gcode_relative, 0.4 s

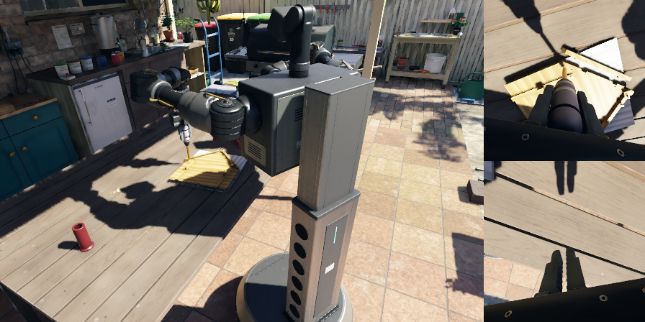R 478 -234 105, 0 0 -100, 88 -47 0, 7. L 578 198 157, 0 -1 -100, 1 -100 1, 32. Base. Camera -631 660 767, 72 -46 -51, -56 -83 -4

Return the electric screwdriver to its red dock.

T1 G91 G1 X-4.0 Y-9.1 Z-0.4 A-0.1 B0.0 C-1.2 S8.7
T2 G91 G1 X7.4 Y-21.5 Z-0.1 A0.0 B0.1 C-2.0 S0.0
M100 (base) 0.0 0.0 1.2
